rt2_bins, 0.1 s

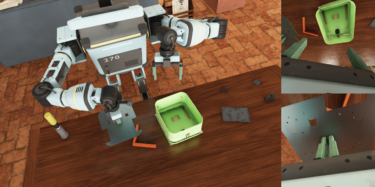R 469 -97 947, 0 0 -100, 99 12 0, 8. L 413 195 1113, 24 -9 -97, 34 94 0, 110. Base. Camera 1095 -1 1862, -64 5 -77, 23 96 -13

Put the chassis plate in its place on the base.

0 128 128 128 128 128 128 254 128 128 128 128 128 128 0 128 137 128
